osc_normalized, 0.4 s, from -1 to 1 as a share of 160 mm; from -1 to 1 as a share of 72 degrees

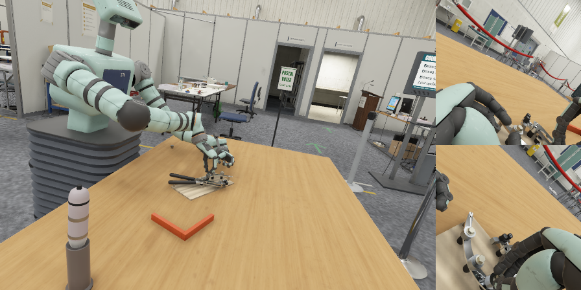R 564 -58 53, 0 1 -100, 91 -42 0, 1, tips 11 34 104, 20 46 105, 5 48 105. L 598 30 53, -25 -95 -18, -97 25 0, 5, tips 15 -27 91, 15 -52 92, 6 -36 62. Base. Camera 739 -945 449, -16 94 -30, 97 21 14

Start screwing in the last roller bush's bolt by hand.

[0.000, 0.000, 0.000, 0.000, 0.000, 0.000, 0.67, -0.007, -0.061, 0.004, 0.005, 0.048, 0.010, 0.000, 0.033, 0.005, 0.000, 0.000, 0.000, 0.000, 0.000, 0.000, 0.88, 0.000, 0.000, 0.000, 0.000, 0.000, 0.000, 0.000, 0.000, 0.000, 0.000, 0.000, 0.000]
